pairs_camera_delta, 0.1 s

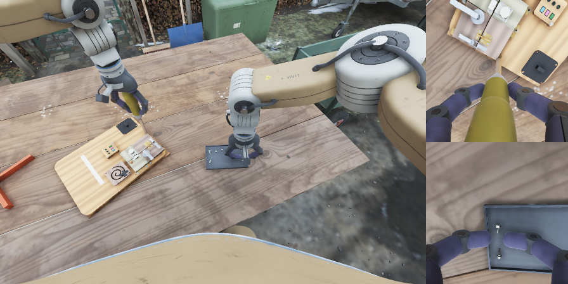R 106 56 633, 12 54 83, -99 4 12, 12, tips 0 -14 130, 0 14 130. L -250 -102 577, 1 52 85, -98 -15 10, 22, tips 0 18 145, 0 -20 146. Base. Head 0 57. Camera 580, 0 -54 -84

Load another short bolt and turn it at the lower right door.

R: position x=+0 y=+0 z=+0 rotation rx=+0.0 ry=+0.1 rz=+0.0 grip=-1 index index_x=+0 index_y=+0 index_z=+0 | L: position x=-1 y=+2 z=+2 rotation rx=-0.1 ry=+0.2 rz=+0.0 grip=-15 thumb thumb_x=+0 thumb_y=-30 thumb_z=-16 index index_x=+0 index_y=+44 index_z=-27 | base forward=+0 left=+0 turn_left=+0.0
